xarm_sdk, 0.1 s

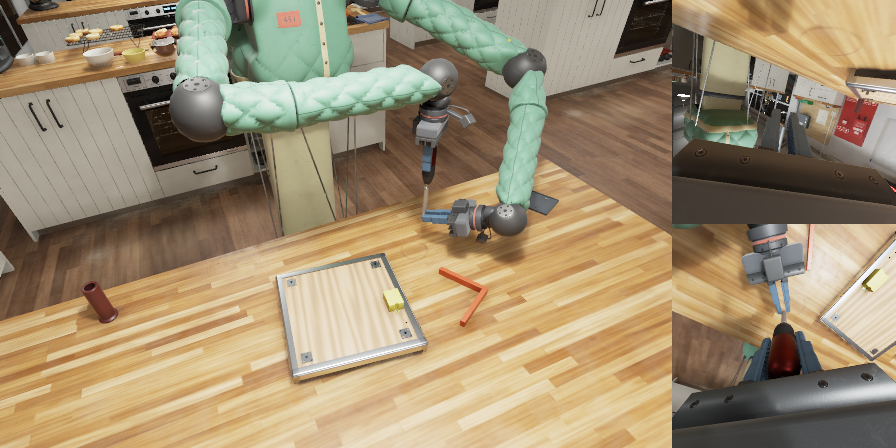R 630 152 275, 0 -1 -100, 67 -74 0, 32. L 638 158 107, -74 -62 -26, 64 -77 0, 12. Base. Camera 1390 -357 821, -74 24 -63, 36 93 -7
right.set_servo_cartesian([630.1, 151.9, 275.3, 179.7, 0.4, 42.1])
right.set_gripper_position(249)
left.set_servo_cartesian([638.3, 157.6, 107.0, -179.3, 75.0, 40.7])
left.set_gripper_position(89)
base.move(0.0, 0.0, 0.0)

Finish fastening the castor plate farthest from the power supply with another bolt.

right.set_servo_cartesian([630.0, 148.4, 285.0, 179.7, 0.4, 42.1])
right.set_gripper_position(2)
left.set_servo_cartesian([649.8, 169.4, 110.5, -179.2, 75.0, 40.8])
